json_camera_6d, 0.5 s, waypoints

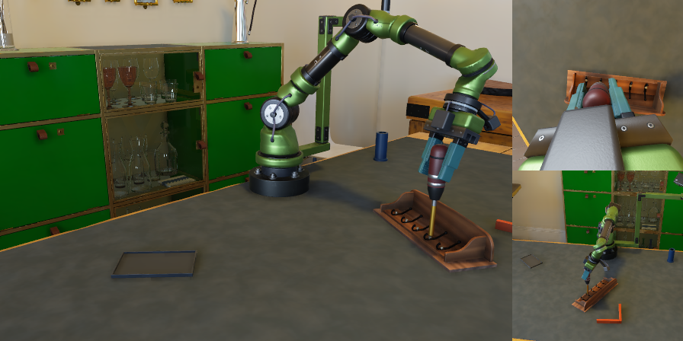R 354 2 966, -34 94 9, -49 -25 84, 39. Camera 443, 0 -96 -29
{"arm": {"position": [0.354, 0.002, 0.966], "rotation": [-0.806, -0.241, -0.540, -0.486, -0.252, 0.837], "gripper": 0.039}}

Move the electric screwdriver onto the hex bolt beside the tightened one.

{"arm": {"position": [0.353, 0.001, 0.967], "rotation": [-0.827, -0.251, -0.503, -0.444, -0.259, 0.858], "gripper": 0.000}}
